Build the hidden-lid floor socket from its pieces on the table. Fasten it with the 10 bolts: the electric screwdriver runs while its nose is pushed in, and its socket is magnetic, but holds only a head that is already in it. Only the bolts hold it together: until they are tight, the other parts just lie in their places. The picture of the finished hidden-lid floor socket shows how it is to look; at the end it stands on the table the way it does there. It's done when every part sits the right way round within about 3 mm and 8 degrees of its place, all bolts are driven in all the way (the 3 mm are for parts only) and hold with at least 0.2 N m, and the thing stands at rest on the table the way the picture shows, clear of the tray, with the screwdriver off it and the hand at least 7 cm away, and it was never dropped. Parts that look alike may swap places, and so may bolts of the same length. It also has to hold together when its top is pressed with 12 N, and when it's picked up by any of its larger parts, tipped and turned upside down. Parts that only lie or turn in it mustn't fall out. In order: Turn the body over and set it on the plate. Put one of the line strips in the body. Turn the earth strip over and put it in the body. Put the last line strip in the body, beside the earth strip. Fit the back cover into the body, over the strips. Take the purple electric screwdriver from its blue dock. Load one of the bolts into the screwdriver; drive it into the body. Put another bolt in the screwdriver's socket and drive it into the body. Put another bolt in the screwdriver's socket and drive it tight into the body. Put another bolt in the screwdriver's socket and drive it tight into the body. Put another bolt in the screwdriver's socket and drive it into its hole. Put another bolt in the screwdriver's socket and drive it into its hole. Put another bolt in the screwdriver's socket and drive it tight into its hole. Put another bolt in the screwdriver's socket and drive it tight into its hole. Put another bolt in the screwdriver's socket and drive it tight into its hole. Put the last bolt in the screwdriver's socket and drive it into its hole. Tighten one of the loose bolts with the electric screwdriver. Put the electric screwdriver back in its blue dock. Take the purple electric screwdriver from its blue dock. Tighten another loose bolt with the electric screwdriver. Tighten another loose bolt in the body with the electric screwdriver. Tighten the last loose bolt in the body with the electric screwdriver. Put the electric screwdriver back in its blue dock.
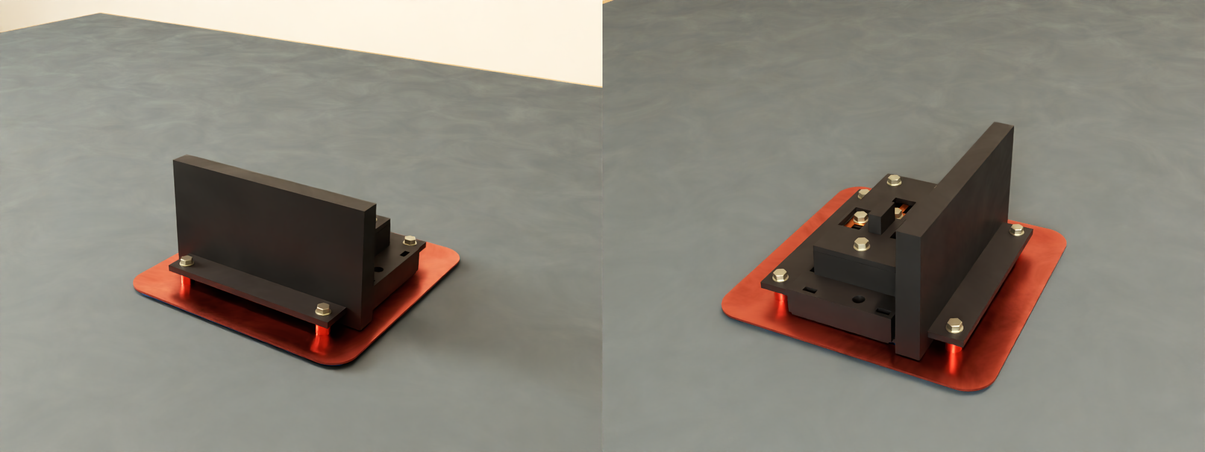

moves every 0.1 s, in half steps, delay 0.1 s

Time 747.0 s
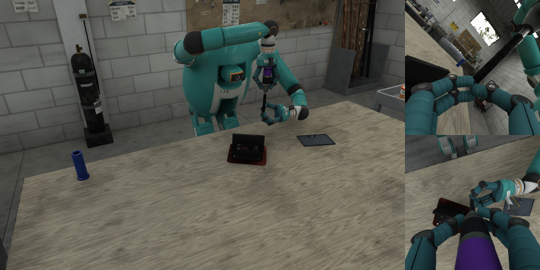C529 R565601543502600505598497521020t500480645i512515646m488520645e491551528 L564635544408483464485431570000t500505629i512494631m488496630e631643639

L500514500
L499514502i500501500
L502510504i500502499
L511504504
L519500506
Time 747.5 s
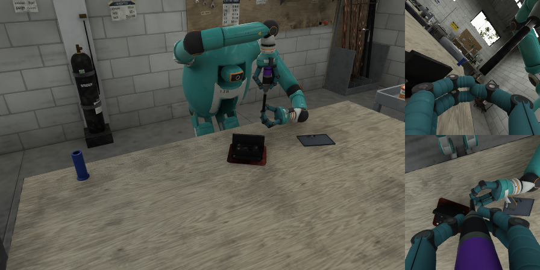C529 R566601543502600505598497521020t500480645i512515646m488520645e491551528 L564638545408483464485430570000t500505628i512495631m488496630e630644640

L516500504m500502500
hold
hold
hold
hold
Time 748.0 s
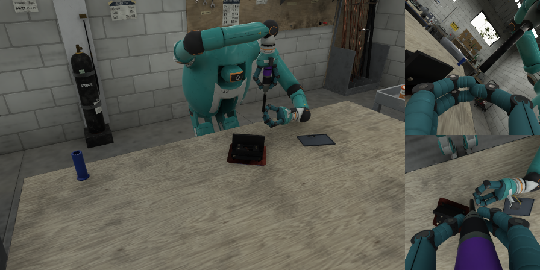C529 R566601543502600505598497521020t500480645i512515646m488520645e491551528 L567638545408483464485430570000t500505628i512495630m488497630e631643641

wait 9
R498496499 L502500501m500501499
R496494495 L509502505t500501500i500499500m500499500
R491494488 L518504508501500498500t500505501i500496500m500495500
R484500475 L533508512504500498500t500508501i500493500m500492500
R475508458e469504494 L545510514512502495500
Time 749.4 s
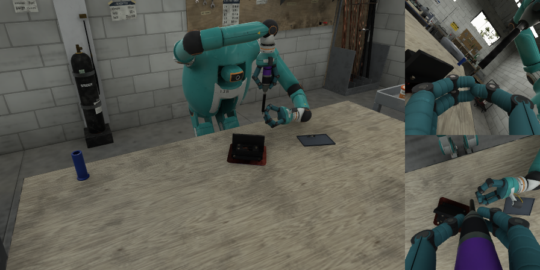C529 R564600542502600505598497521020t500480645i512515646m488520645e490551528 L569639546408484464485430570000t500506629i512494630m488495630e632643642

R466518442 L552508513524506490500
R459524431 L554504510536508486500
R456530427 L549506503550508480500
R456528427500500500500 L545502498558506475500
R457536434 L543502497561504473500
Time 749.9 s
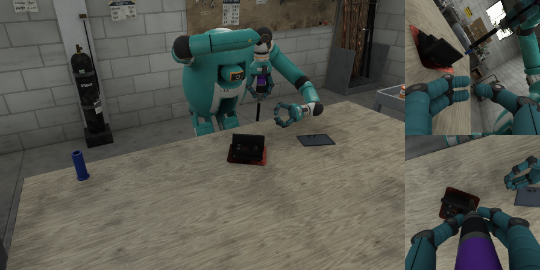C529 R555606526502600505598497521020t500480645i512515646m488520645e480555525 L583641549406503467479415549007t500513629i512488630m488488630e644630643

R463544444 L541502496561500473500
R474550457e478520494 L544502495561496470500
R484550471 L545504493560492467500
R490538485 L545504493557488468500
R496520495 L544502491555484467500
